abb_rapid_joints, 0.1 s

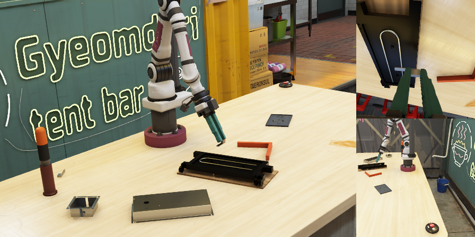R joints 12 17 145 -51 -15 31, 339 -29 98, 46 8 -88, -27 96 -5, 17. Camera 1545 -1274 748, -72 63 -31, 67 74 -7
MoveAbsJ [12.4,16.7,144.8,-50.5,-14.9,31.1], vmax, fine, tool0;
g_MoveTo 16.8;

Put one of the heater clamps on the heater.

MoveAbsJ [24.2,21.1,143.7,-57.4,-24.9,31.8], vmax, fine, tool0;
g_MoveTo 0.0;
